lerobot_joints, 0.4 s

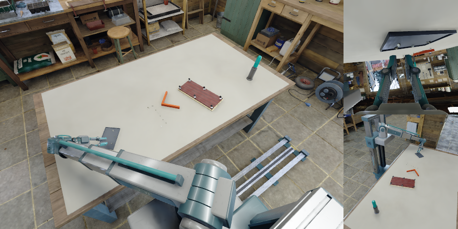R joints -35 71 145 145 -42 -109 -37, 616 213 45, -9 -83 -55, 96 -22 18, 17. Torso joints 680. Base. Camera 18 130 902, 51 -33 -79, -54 -84 0
{"j1.pos": -34.6, "j2.pos": 71.3, "j3.pos": 144.8, "j4.pos": 144.7, "j5.pos": -42.2, "j6.pos": -109.5, "j7.pos": -37.3, "grip.pos": 18, "t1.pos": 680.0, "forward.pos": 0.0, "left.pos": 0.0, "turn_left.pos": 0.0}

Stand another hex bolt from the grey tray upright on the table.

{"j1.pos": -38.0, "j2.pos": 67.4, "j3.pos": 145.9, "j4.pos": 145.9, "j5.pos": -56.2, "j6.pos": -109.2, "j7.pos": -54.1, "grip.pos": 18, "t1.pos": 680.0, "forward.pos": 0.0, "left.pos": 0.1, "turn_left.pos": 0.0}
